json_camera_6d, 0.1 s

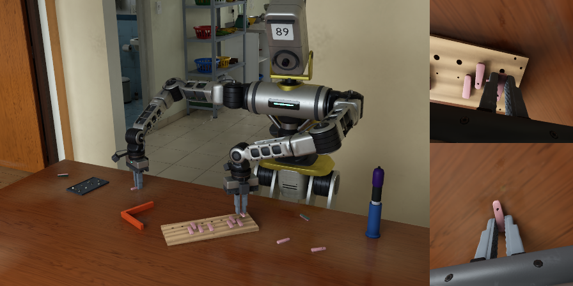R -309 171 2012, 2 94 33, -57 -26 78, 12. L 90 230 1711, 2 95 33, 96 -11 26, 12. Base. Camera 829, -2 -94 -33
{"right": {"position": [-0.309, 0.171, 2.012], "rotation": [-0.818, 0.205, -0.537, -0.575, -0.258, 0.777], "gripper": 0.012}, "left": {"position": [0.090, 0.230, 1.711], "rotation": [-0.280, -0.308, 0.909, 0.960, -0.106, 0.260], "gripper": 0.012}, "base": [0.000, 0.000, 0.000]}

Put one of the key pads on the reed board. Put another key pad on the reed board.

{"right": {"position": [-0.309, 0.172, 2.012], "rotation": [-0.818, 0.205, -0.537, -0.574, -0.258, 0.777], "gripper": 0.010}, "left": {"position": [0.089, 0.239, 1.715], "rotation": [-0.280, -0.308, 0.909, 0.960, -0.105, 0.260], "gripper": 0.010}, "base": [0.000, 0.000, 0.000]}
